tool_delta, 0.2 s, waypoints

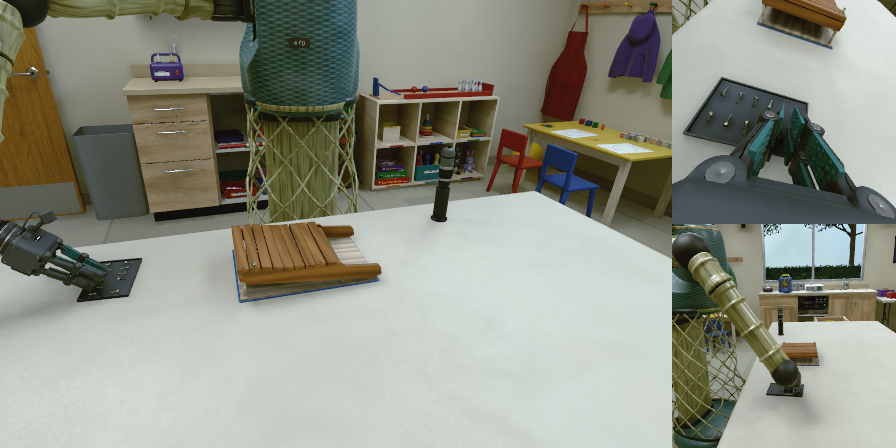R -497 482 707, 77 62 15, 21 -2 -98, 12. Base. Camera 517, 1 45 89, 100 -2 0

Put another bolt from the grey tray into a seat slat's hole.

R498499502500500500500 B500500500
